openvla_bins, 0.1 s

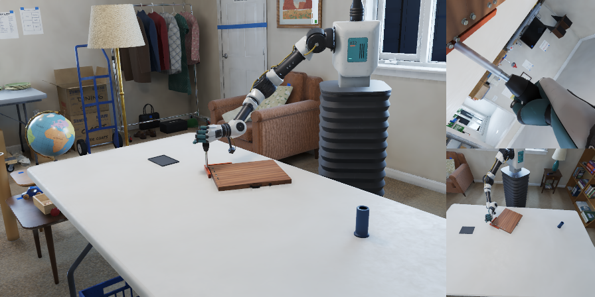R -142 -50 2000, -99 1 14, -14 26 -96, 0, tips 35 64 102, 20 38 68, 6 37 68, -10 34 62, -23 34 57. Base. Camera 692, -4 -96 -29

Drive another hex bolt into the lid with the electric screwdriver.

127 126 127 128 128 128 0 128 128 128 128 128 128 128 128 128 128 128 128 128 128 128 128 128 128
